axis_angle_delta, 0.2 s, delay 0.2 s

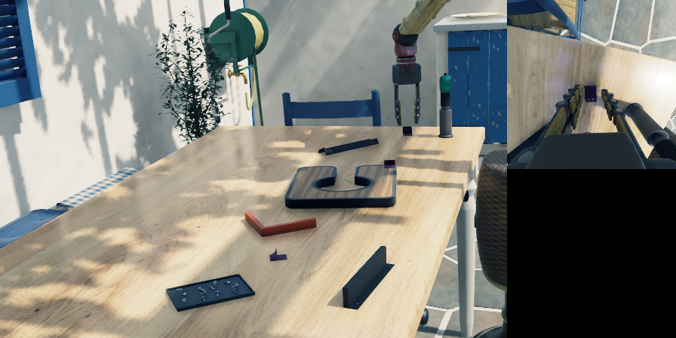R 461 -414 53, 0 0 -100, -97 -24 0, 42. Base. Camera 6 2071 591, 37 -89 -26, -93 -36 -8

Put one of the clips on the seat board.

position: 0.1 0.2 -0.6
base: 0.0 0.0 0.0
